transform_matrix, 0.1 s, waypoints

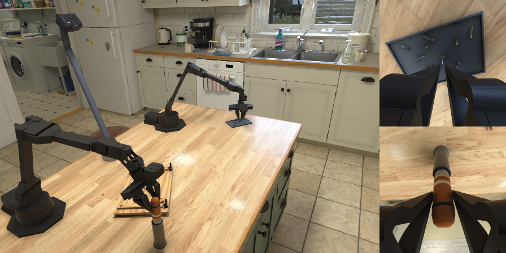R 576 -338 168, 48 -1 -88, 2 100 0, 31. L 470 689 29, 0 0 -100, 84 54 0, 8. Camera 1051 -849 784, -48 76 -44, 86 51 -5
right matrix: -0.876 0.018 0.482 0.576 0.016 1.000 -0.008 -0.338 -0.482 0.001 -0.876 0.168; gripper: 0.031
left matrix: -0.536 0.844 -0.001 0.470 0.844 0.536 0.005 0.689 0.005 0.002 -1.000 0.029; gripper: 0.008

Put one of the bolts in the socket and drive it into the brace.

right matrix: -0.875 0.019 0.484 0.576 0.015 1.000 -0.011 -0.338 -0.484 -0.002 -0.875 0.168; gripper: 0.027
left matrix: -0.536 0.844 0.002 0.469 0.844 0.536 0.006 0.691 0.003 0.005 -1.000 0.024
